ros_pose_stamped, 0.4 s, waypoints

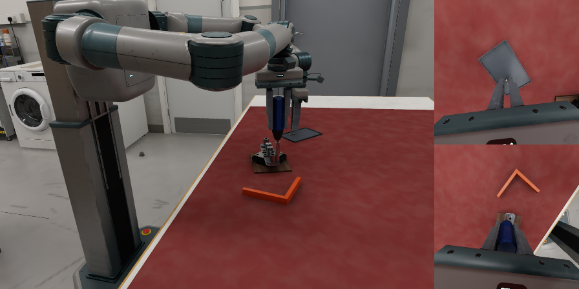R 575 -14 162, 0 0 -100, -96 -29 0, 34. L 607 320 37, -4 -2 -100, 35 -94 0, 14. Base. Camera 672 -957 488, -28 88 -38, 96 27 -6
right_pose: {position: {x: 0.5748, y: -0.0137, z: 0.1623}, orientation: {x: -0.803, y: 0.596, z: 0.002, w: 0.001}}
right_gripper: {position: 0.0343}
left_pose: {position: {x: 0.6068, y: 0.3199, z: 0.0375}, orientation: {x: 0.984, y: 0.178, z: -0.021, w: 0.005}}
left_gripper: {position: 0.0135}
base: {forward: 0.0000, left: 0.0000, turn_left: 0.000}

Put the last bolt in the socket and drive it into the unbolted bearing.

right_pose: {position: {x: 0.5748, y: -0.0140, z: 0.1581}, orientation: {x: -0.803, y: 0.596, z: 0.000, w: 0.001}}
right_gripper: {position: 0.0242}
left_pose: {position: {x: 0.5901, y: 0.3135, z: 0.0450}, orientation: {x: 0.979, y: 0.178, z: -0.100, w: 0.019}}
left_gripper: {position: 0.0535}
